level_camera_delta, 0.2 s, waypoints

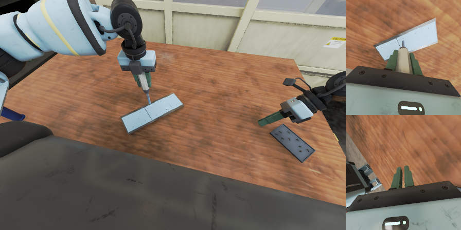R 346 393 210, -58 81 -9, 61 50 62, 8. L -113 324 349, 0 100 -1, 100 0 -6, 30. Base. Camera 1256, 0 85 53, 100 0 0

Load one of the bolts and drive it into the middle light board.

R546503486493516482501 L500507499500500500485 B500500500
